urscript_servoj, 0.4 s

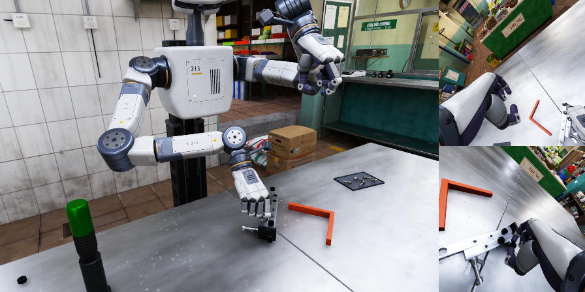R joints 52 31 -72 103 22 -83 73, 564 -93 36, 1 -1 -100, 99 -11 1, 4, tips 18 33 106, 18 61 107, 7 44 66, -10 42 60, -21 41 54. L joints 84 8 -51 81 41 -106 50, 637 15 369, 0 0 -100, -100 0 0, 14, tips 17 -26 107, 17 -68 108, 6 -43 74, -10 -40 66, -21 -39 60. Torso joints 660. Camera 1041 -486 474, -81 48 -35, 51 86 -2
servoj([0.9069, 0.5326, -1.2543, 1.7997, 0.3896, -1.4459, 1.2818]) # right
rq_move(243) # right
set_thumb([0.018, 0.033, 0.106]) # right
set_index([0.018, 0.061, 0.107]) # right
set_middle([0.007, 0.044, 0.066]) # right
set_ring([-0.010, 0.042, 0.060]) # right
set_little([-0.021, 0.041, 0.054]) # right
servoj([1.4675, 0.1439, -0.8823, 1.4115, 0.7116, -1.8534, 0.8656]) # left
rq_move(217) # left
set_thumb([0.017, -0.026, 0.107]) # left
set_index([0.017, -0.068, 0.108]) # left
set_middle([0.006, -0.043, 0.074]) # left
set_ring([-0.010, -0.040, 0.066]) # left
set_little([-0.021, -0.039, 0.060]) # left
set_torso([0.660])

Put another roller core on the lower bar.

servoj([0.9102, 0.4655, -1.2613, 1.7406, 0.3670, -1.4477, 1.2860]) # right
rq_move(252) # right
set_thumb([0.018, 0.035, 0.105]) # right
set_index([0.018, 0.058, 0.106]) # right
set_ring([-0.010, 0.041, 0.060]) # right
